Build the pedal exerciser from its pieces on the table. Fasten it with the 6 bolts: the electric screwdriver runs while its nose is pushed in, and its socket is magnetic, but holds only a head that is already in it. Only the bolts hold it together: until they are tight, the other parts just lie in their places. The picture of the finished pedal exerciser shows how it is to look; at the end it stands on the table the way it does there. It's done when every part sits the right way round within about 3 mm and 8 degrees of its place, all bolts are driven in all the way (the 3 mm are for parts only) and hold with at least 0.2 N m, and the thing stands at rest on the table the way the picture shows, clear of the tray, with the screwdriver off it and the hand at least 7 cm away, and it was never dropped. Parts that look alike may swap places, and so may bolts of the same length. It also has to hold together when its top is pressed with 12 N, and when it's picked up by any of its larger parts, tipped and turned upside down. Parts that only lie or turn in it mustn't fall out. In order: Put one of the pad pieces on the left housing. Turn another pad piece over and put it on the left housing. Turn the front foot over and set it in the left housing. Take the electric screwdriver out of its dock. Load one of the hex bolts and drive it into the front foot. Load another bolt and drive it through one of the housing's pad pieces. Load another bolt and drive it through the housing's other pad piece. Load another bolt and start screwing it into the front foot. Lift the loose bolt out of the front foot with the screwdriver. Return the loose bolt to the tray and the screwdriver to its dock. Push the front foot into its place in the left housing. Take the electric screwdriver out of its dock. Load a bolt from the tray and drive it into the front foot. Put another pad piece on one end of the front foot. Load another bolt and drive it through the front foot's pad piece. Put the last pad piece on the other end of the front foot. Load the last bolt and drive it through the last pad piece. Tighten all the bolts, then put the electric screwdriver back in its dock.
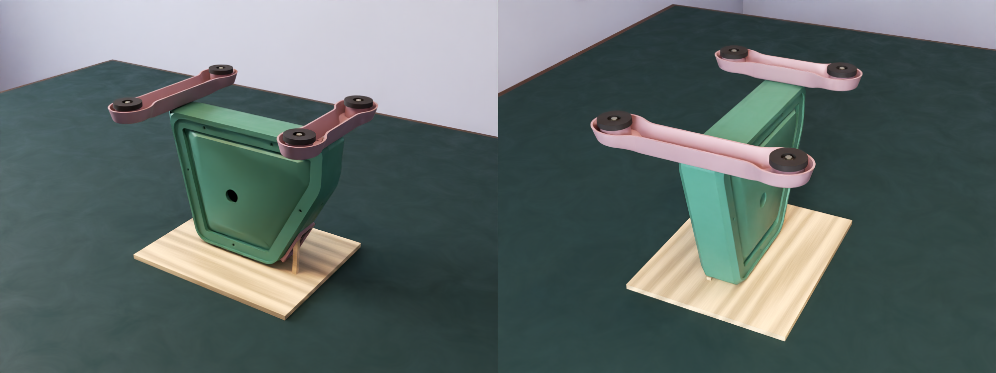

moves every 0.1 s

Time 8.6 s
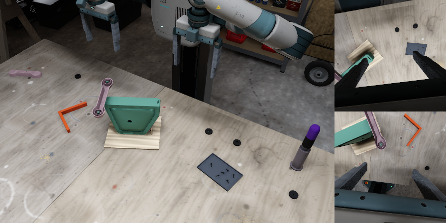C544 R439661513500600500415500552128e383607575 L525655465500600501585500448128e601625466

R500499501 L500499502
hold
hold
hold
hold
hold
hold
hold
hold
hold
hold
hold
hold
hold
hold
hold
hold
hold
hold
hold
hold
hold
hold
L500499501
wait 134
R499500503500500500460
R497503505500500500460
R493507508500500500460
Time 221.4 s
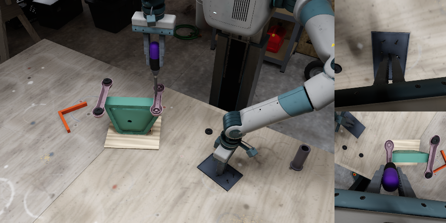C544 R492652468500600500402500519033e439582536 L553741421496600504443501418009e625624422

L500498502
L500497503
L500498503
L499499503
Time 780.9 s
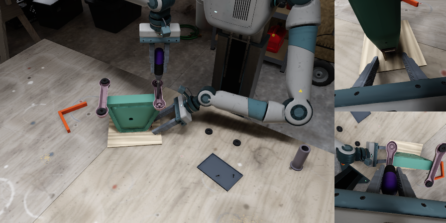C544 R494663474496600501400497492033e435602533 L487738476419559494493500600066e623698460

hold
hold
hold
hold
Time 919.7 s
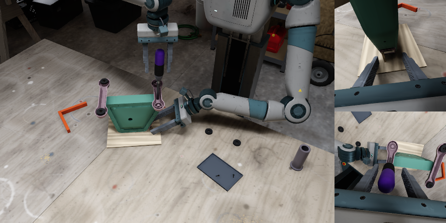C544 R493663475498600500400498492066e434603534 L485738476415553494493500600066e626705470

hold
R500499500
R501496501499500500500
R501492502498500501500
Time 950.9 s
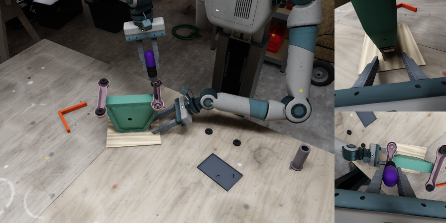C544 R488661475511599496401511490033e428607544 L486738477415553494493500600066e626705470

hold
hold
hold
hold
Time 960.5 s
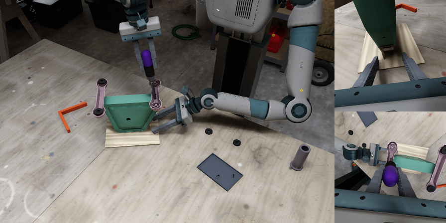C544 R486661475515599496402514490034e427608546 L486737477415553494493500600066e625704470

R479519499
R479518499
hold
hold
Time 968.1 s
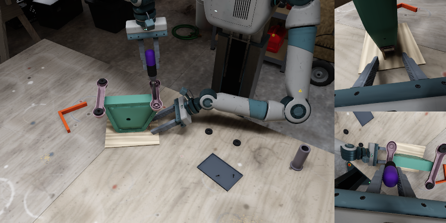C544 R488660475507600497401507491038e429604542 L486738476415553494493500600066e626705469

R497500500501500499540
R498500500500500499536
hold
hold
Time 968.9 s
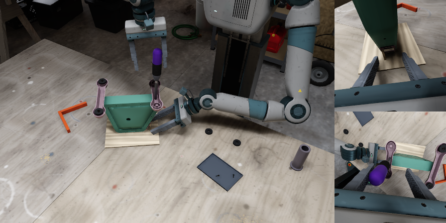C544 R488660475507600497401507491090e429604542 L485738476415553494493500600066e626705469

R507500500
R507500500
R505500500
hold
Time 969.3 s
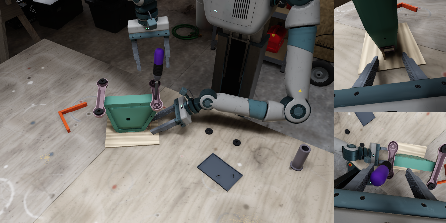C544 R490660475508600497401507491090e430604541 L485738476415553494493500600066e626705469

hold
hold
hold
hold
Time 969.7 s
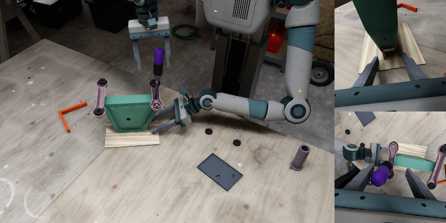C544 R490660475508600497401507491090e430604541 L485738476415553494493500600066e626705469

hold
hold
hold
hold
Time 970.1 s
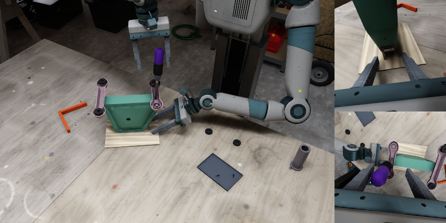C544 R490660475508600497401507491090e430604541 L485738476415553494493500600066e626705469

hold
hold
hold
hold
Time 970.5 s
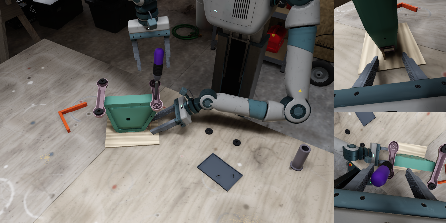C544 R490660475508600497401507491090e430604541 L485738476415553494493500600066e626705469

hold
hold
hold
hold
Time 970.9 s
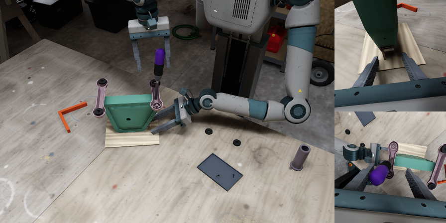C544 R490660475508600497401507491090e430604541 L485738476415553494493500600066e626705469

hold
hold
hold
hold
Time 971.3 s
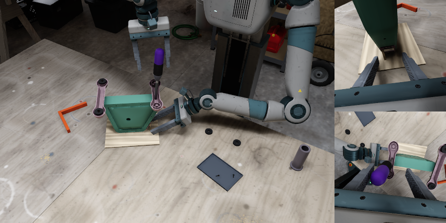C544 R490660475508600497401507491090e430604541 L485738476415553494493500600066e626705469

hold
hold
hold
hold
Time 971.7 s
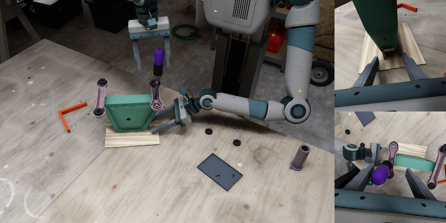C544 R490660475508600497401507491090e430604541 L485738476415553494493500600066e626705469

hold
hold
hold
hold
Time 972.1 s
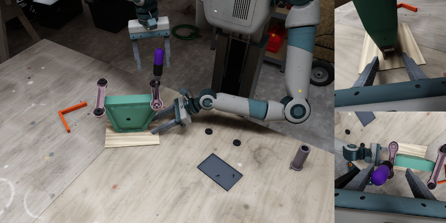C544 R490660475508600497401507491090e430604541 L485738476415553494493500600066e626705469

hold
hold
hold
hold
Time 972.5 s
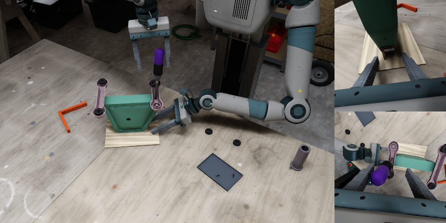C544 R490660475508600497401507491090e430604541 L485738476415553494493500600066e626705469

hold
hold
hold
hold
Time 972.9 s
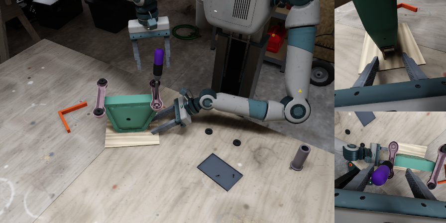C544 R490660475508600497401507491090e430604541 L485738476415553494493500600066e626705469

hold
hold
hold
hold
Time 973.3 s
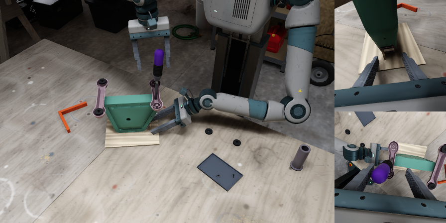C544 R490660475508600497401507491090e430604541 L485738476415553494493500600066e626705469

hold
hold
hold
hold
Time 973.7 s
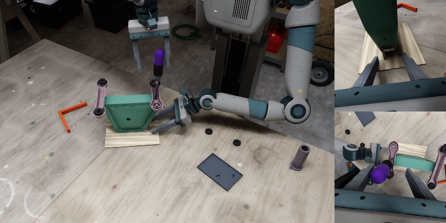C544 R490660475508600497401507491090e430604541 L485738476415553494493500600066e626705469

hold
hold
hold
hold
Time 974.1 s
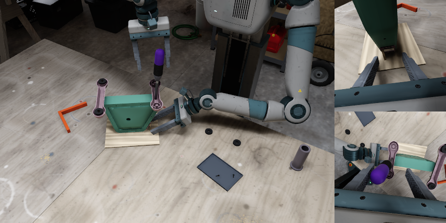C544 R490660475508600497401507491090e430604541 L485738476415553494493500600066e626705469

hold
hold
hold
hold
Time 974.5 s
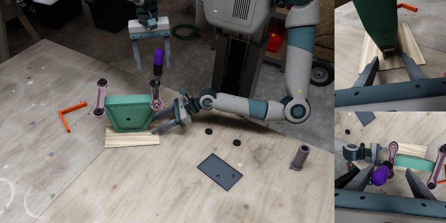C544 R490660475508600497401507491090e430604541 L485738476415553494493500600066e626705469

hold
hold
hold
hold
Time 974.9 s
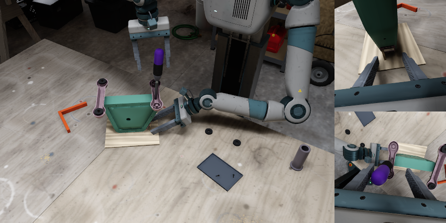C544 R490660475508600497401507491090e430604541 L485738476415553494493500600066e626705469

hold
hold
hold
hold
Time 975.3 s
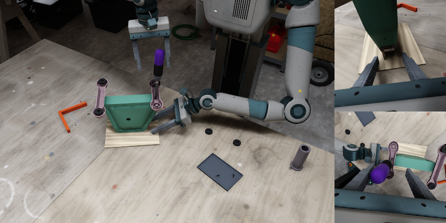C544 R490660475508600497401507491090e430604541 L485738476415553494493500600066e626705469

hold
hold
hold
hold
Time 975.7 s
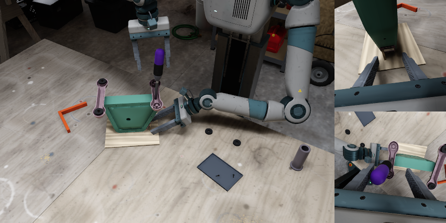C544 R490660475508600497401507491090e430604541 L485738476415553494493500600066e626705469

hold
hold
hold
hold
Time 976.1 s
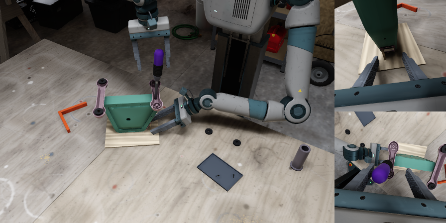C544 R490660475508600497401507491090e430604541 L485738476415553494493500600066e626705469

hold
hold
hold
hold
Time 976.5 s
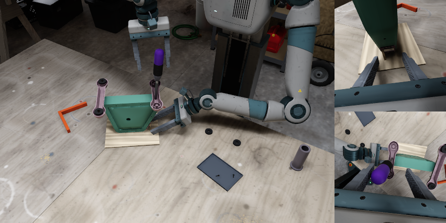C544 R490660475508600497401507491090e430604541 L485738476415553494493500600066e626705469

hold
hold
hold
hold
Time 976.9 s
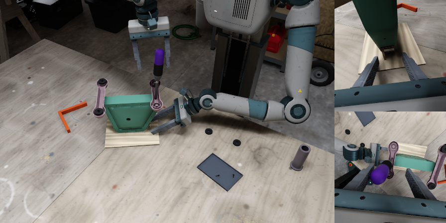C544 R490660475508600497401507491090e430604541 L485738476415553494493500600066e626705469

hold
hold
hold
hold
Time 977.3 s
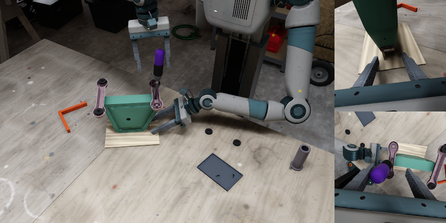C544 R490660475508600497401507491090e430604541 L485738476415553494493500600066e626705469

hold
hold
hold
hold
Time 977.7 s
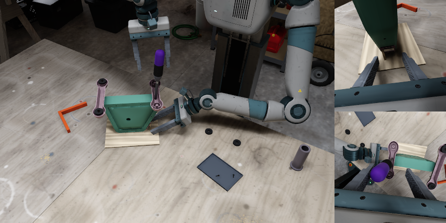C544 R490660475508600497401507491090e430604541 L485738476415553494493500600066e626705469

hold
hold
hold
hold
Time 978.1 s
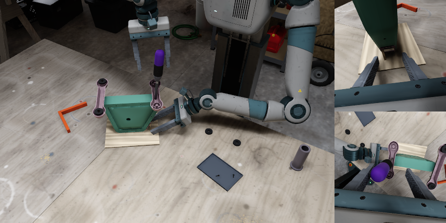C544 R490660475508600497401507491090e430604541 L485738476415553494493500600066e626705469

hold
hold
hold
hold
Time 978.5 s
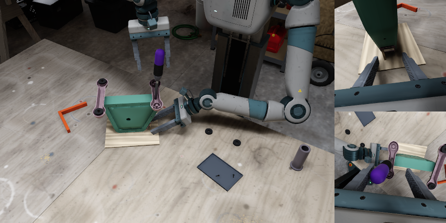C544 R490660475508600497401507491090e430604541 L485738476415553494493500600066e626705469

hold
hold
hold
hold
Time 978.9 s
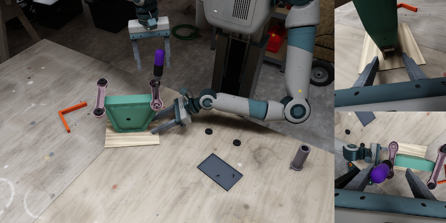C544 R490660475508600497401507491090e430604541 L485738476415553494493500600066e626705469

hold
hold
hold
hold
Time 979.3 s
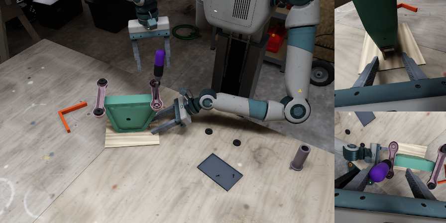C544 R490660475508600497401507491090e430604541 L485738476415553494493500600066e626705469

hold
hold
R499501499500500500476
hold
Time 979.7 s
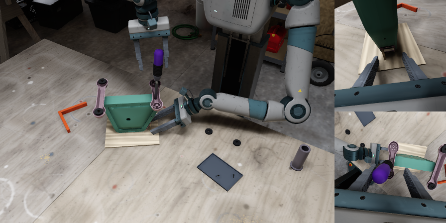C544 R490660475508600497401507491066e430604541 L485738476415553494493500600066e626705469

hold
hold
R499500500500500501500
R501500501500500503500
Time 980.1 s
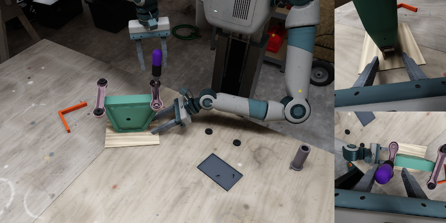C544 R490660475507600497401507491066e430604541 L485738476415553494493500600066e626705470

R504500502499500506500
R507500503499500509500
R508500504498501510500
R507500504498501510500
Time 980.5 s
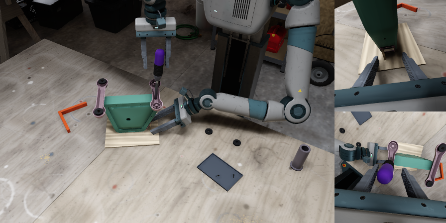C544 R492660476498600495400497492066e432602538 L485738476415553494493500600066e626705469

R505500503
R503500501499500504500
hold
R499500500
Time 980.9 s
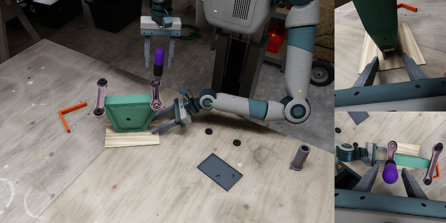C544 R494660477493600494401492492066e434600536 L485738476415553494493500600066e626705469

hold
hold
hold
hold
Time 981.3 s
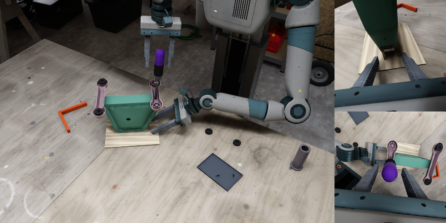C544 R494660477493600494401492492066e434599535 L485738476415553494493500600066e626705469

hold
hold
hold
hold
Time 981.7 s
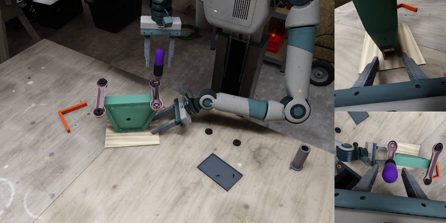C544 R494660477493600494401492492066e434599535 L485738476415553494493500600066e626705469

hold
hold
hold
hold
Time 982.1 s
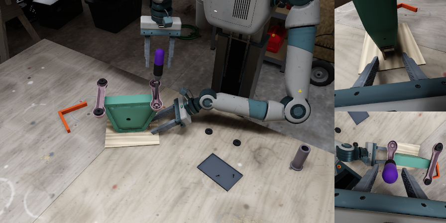C544 R494660477493600494401492492066e434599535 L485738476415553494493500600066e626705469

hold
hold
hold
hold
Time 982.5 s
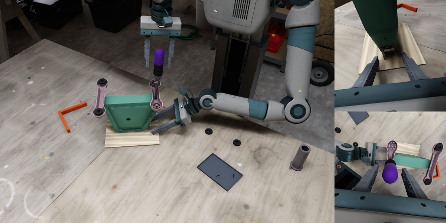C544 R494660477493600494401492492066e434599535 L485738476415553494493500600066e626705469

hold
hold
hold
hold
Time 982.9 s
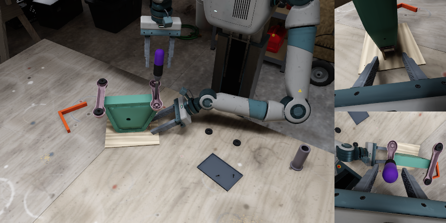C544 R494660477493600494401492492066e434599535 L485738476415553494493500600066e626705469

hold
hold
hold
hold
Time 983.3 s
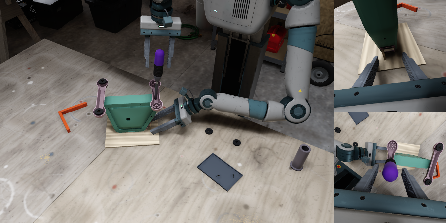C544 R494660477493600494401492492066e434599535 L485738476415553494493500600066e626705469

hold
hold
hold
hold
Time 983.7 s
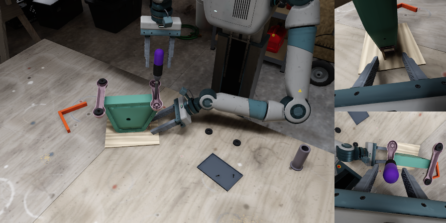C544 R494660477493600494401492492066e434599535 L485738476415553494493500600066e626705469

hold
hold
hold
hold
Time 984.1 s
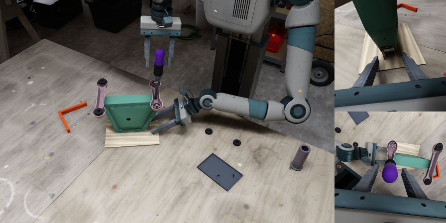C544 R494660477493600494401492492066e434599535 L485738476415553494493500600066e626705469

hold
hold
hold
hold
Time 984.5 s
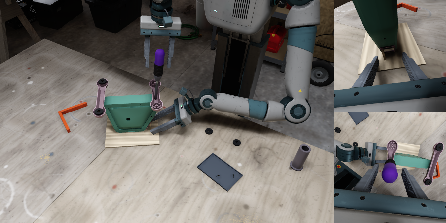C544 R494660477493600494401492492066e434599535 L485738476415553494493500600066e626705469

hold
hold
hold
hold
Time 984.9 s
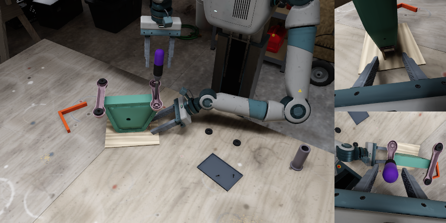C544 R494660477493600494401492492066e434599535 L485738476415553494493500600066e626705469

hold
hold
hold
hold
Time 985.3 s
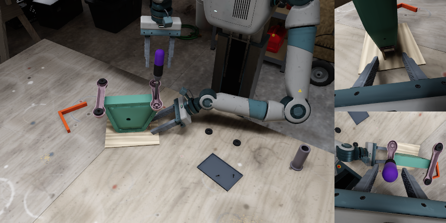C544 R494660477493600494401492492066e434599535 L485738476415553494493500600066e626705469

hold
hold
hold
hold
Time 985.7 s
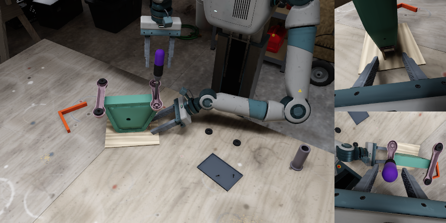C544 R494660477493600494401492492066e434599535 L485738476415553494493500600066e626705469

R499501499501500500500
R499501497502500501500
R500501495503500502460
R500500495502500502460
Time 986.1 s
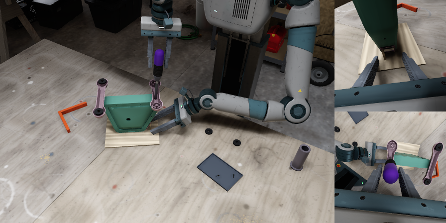C544 R494660476492600496401492492045e435599534 L485738476415553494493500600066e626705469

R500500496501500501460
R499500498500500500490
R499500498499500500490
R499500499499500500490
